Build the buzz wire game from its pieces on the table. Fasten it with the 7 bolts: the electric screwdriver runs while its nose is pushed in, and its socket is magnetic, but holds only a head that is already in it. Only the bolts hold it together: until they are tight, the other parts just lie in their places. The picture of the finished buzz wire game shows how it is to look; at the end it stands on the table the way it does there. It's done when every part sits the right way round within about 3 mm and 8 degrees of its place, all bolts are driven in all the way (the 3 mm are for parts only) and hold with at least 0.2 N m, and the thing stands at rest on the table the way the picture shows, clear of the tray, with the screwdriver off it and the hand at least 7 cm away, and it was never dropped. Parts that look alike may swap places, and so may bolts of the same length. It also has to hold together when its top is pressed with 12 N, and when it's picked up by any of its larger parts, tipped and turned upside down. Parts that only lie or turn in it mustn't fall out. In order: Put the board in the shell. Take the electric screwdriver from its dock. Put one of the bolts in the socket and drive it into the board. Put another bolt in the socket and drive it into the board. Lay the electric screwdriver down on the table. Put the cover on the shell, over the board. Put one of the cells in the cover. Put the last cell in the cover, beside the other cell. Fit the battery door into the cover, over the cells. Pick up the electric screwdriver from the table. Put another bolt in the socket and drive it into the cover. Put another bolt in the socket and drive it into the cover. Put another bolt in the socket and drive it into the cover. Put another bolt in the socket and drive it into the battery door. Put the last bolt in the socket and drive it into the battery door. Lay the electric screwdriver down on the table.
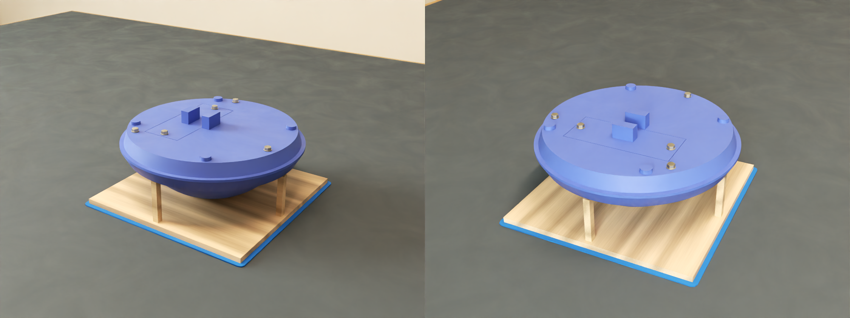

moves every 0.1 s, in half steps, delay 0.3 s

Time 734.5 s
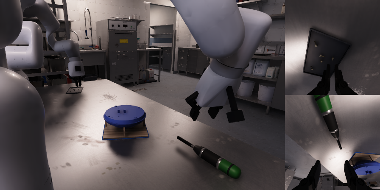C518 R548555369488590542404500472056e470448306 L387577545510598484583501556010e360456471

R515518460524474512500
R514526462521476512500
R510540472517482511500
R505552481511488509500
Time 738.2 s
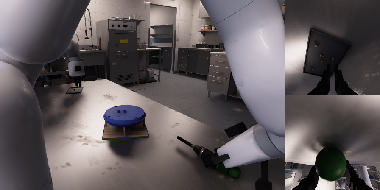C518 R553581354460571558417500444056e499464321 L387577545510598484583501556010e360456471

hold
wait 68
L500504500504506501500
L501508498506512502500
L501510496507514504500
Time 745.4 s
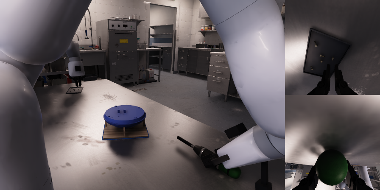C518 R553582355460571558417500444056e499465321 L387577545510598484583501556010e360456471

L500508497507514504500
L498510499506512505500
L498510499505510504500
L500510497504508501500
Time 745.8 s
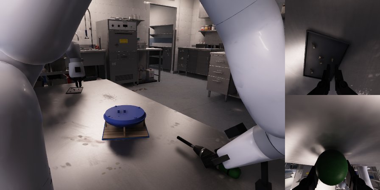C518 R553582355460571558417500444056e499465321 L387579544507599487587500549010e361456470

L500510497
L502508501
L502508501
L500506500
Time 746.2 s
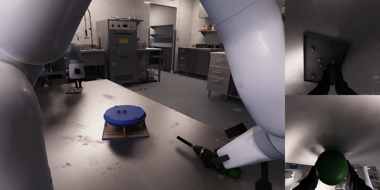C518 R553582355460571558417500444056e499465321 L387581544504599490590501543010e361456470

hold
L500502500
L500504500
L500504500
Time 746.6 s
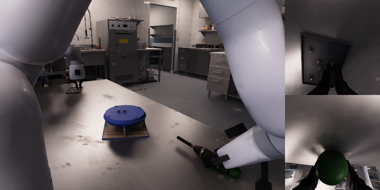C518 R553582355460571558417500444056e499465321 L387582544504599491590500543010e361456471

L498504499
L500500500
hold
hold
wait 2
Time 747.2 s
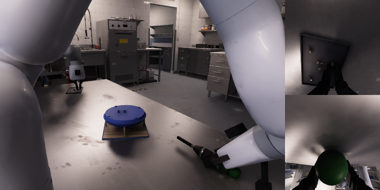C518 R553582355460571558417500444056e499465321 L387583544504599491590500543010e361457471

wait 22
L500502500
hold
L500504500
L500504500500500500495
L500504500500500500495
L498504499499500502495
L498502499499500502494
hold
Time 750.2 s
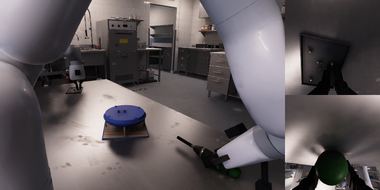C518 R553582355460571558417500444056e499465321 L387583544504600491590500543006e361457471

hold
hold
hold
hold
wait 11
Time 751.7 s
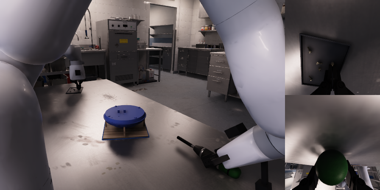C518 R553582355460571558417500444056e499465321 L387583544503600491590501543002e362457471

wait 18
R500500500500500500460
R500500500500500500460
R500500500500500500460
R500500500500500500460
R500500500500500500460
R500500500500500500466
hold
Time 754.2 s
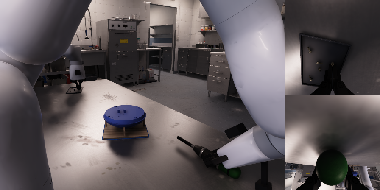C518 R553582355460571558417500444038e500465321 L387583544503600491590501543002e362457471

hold
R500494500 L498496499
R498482499 L501482498
R499462502 L504468495500502500500
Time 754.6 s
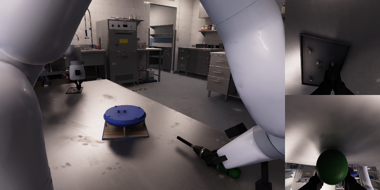C518 R553582355461571558417500444033e499465321 L387583544503600491590501543002e362457471

R497446503498496499500 L510460488500512500500
R488436508495492496500 L519468471498526499500
R476426516491488492500 L533478454500542500500
R470416524488484490500 L540488442500554500500
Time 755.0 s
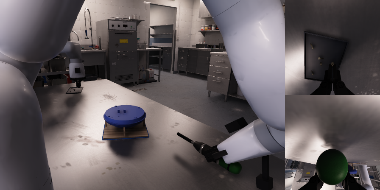C518 R552577355461571558418500443033e497463320 L388578543503600491591501541002e362455469

R464414530486480491500 L545492436500560500500
R466414529486480491500 L543494439500558500500
R464412530488480490500 L547494435500558500500
R465412533489480488500 L547496438502558501500
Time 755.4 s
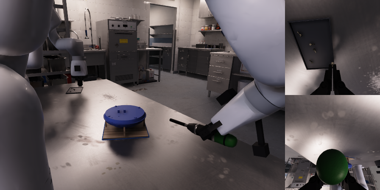C518 R547560359460578548424501436033e486454315 L395574533500599490600500508002e364451460

R460416532487480487500 L550496440503558500500
R456416537487478484500 L551496441504560498500
R451418543487474481500 L555494444505560497500
R447426545485472480500 L553494445505558494500
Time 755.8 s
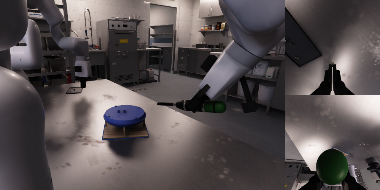C518 R539542365461585535434500425033e473448307 L405573519496600492593501464002e368448451

R443434549485470477500 L558494447506558492500
R440444554486466473500 L559494445506560492500
R437458557486464470500 L558494446506558490500
R433470559490464468500 L556494445506556487500
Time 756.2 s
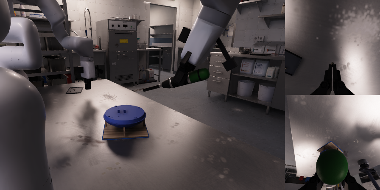C518 R528526374469593519449501414033e465446300 L417572507496600497568500426002e371447442

R426482563491462467500 L553494445506556484500
R426488563493462465500 L549494447504556480500
R426492566495462465500 L548496446501554474500
R425494568498460465500 L548496446500552469500
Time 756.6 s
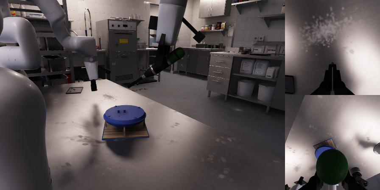C518 R514518387488599504475501403033e460446298 L430570495505600502529501404002e372446433

R426500566501462464500 L544494448498548467500
R425502568504460464500 L538494445494548464500
R426498566507460464500 L530494445490546463500e494500498
R429496566508462465500 L523494444485544462500
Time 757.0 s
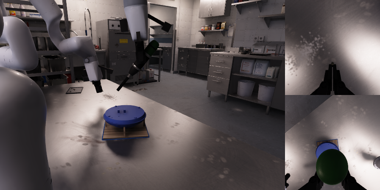C518 R498516401515599501504501400033e457446299 L440569483525597497489500401002e369446428

R424496569513460466500 L525492442482542459500
R424500569514462467500 L521492444476540460500
R426500566516462469500 L519490446474540460500
R429500560517464470500 L518490447470540462500
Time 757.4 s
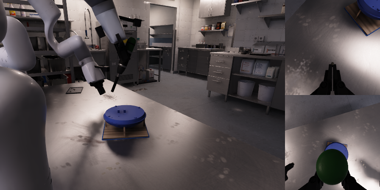C518 R481516416538591514533500406033e455446301 L447568471547586478456500410002e367446427

R441496549518470476500 L515492448467538465500
R454496540514474483500 L511494449466538469500
R466504529510480488500 L511494446465538471500
R479510519506488492500 L514492446465534476500
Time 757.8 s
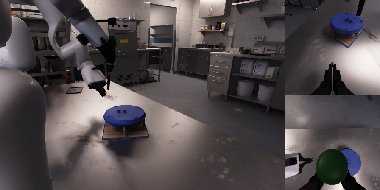C518 R464516431552576539559501420033e454446306 L452566457557560444429500429002e373447441

R489514509504494495500 L518496447474524484500
R497514503 L520498454485514490500
L515500463493508496500
L511500478
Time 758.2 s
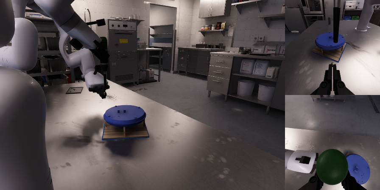C518 R458517435552571548568500426033e454447308 L454564446550536421416500446002e380451455

R500496500 L506500490
hold
L500500500
hold
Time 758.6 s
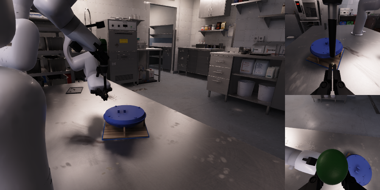C518 R458519436552570549568500427033e454447309 L458564439547531417413500451002e383454459

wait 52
R500502500
R500510500
R498520499
R498520499
R499514502
R499508502 L500498500
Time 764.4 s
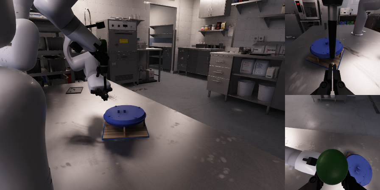C518 R458520436552570548568500426033e454447309 L458564439547531417413500451002e383454459

R500506500
R500504500
R501504498
hold
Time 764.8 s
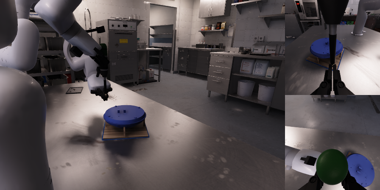C518 R458524436552570548568500426033e454447311 L458564439547531417413500451002e383454459

R501504498
R502504501
R502506501 L500498500498498499500
L500498500498494499500
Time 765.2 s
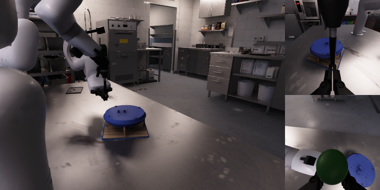C518 R458524436552570549568501426033e454447311 L458564439547531417413500451002e383454459

L498496499498488499500
L498496499500486500500
L499498502500488500500
hold
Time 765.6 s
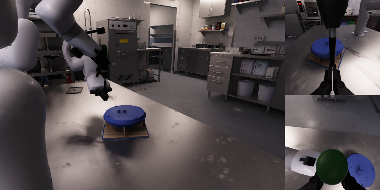C518 R458525436552570549568501426033e454447311 L458564439550531419415500448002e383453459

hold
hold
hold
hold
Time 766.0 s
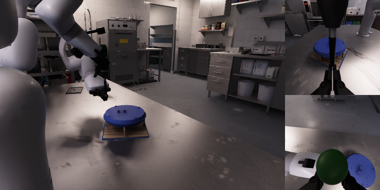C518 R458525436552570549568501426033e454447311 L457564439555531423418500442002e381452456

hold
R501500498
R501496498
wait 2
R499500502
hold
R499502502
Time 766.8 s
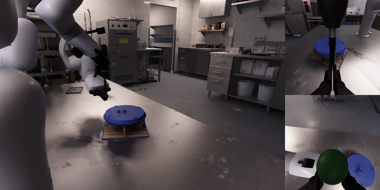C518 R458524436552570548568500426033e454447311 L457564439555531422418500442002e381452456

R500504500
hold
R500504500 L500498497498502499500
R500504500 L501496498498508499500
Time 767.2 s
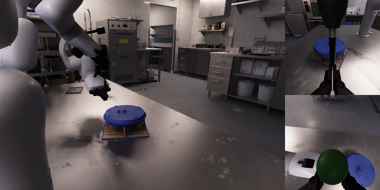C518 R458525436552570548568500426033e454447311 L457564439555531423419500442002e381452456

L503496500500516500500
L503498500500518500500
L500498500498518499500
L502498501498518499500
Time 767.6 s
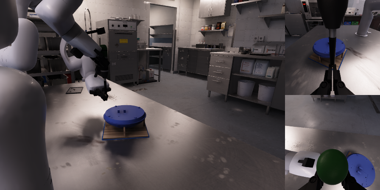C518 R458525436552570548568500426033e454447311 L457564439552531420416500445002e382452457

L503498503500516500500
hold
hold
L500498500
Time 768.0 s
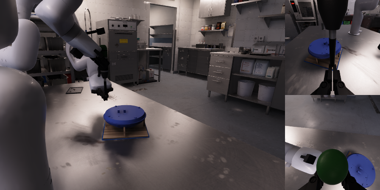C518 R458525436552570548568500426033e454447311 L458564440539531413409500459002e385455461

hold
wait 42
L500500500498500499514
L500500500498500499504
hold
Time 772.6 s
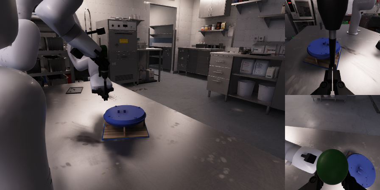C518 R458525436552570548568500426033e454447311 L458564440539531413409500459002e385455461

hold
R502496501
R501484498
R502472491503502500500
